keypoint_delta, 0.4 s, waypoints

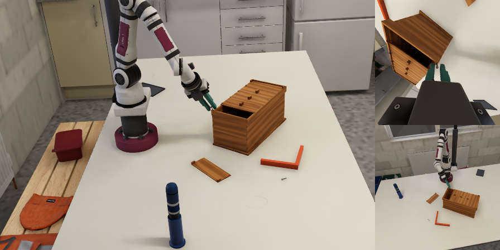R 26 814 1569, 40 84 37, -92 35 19, 13. Camera 975, -4 49 87, 100 8 0

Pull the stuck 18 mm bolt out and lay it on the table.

R500501499489505503513496498
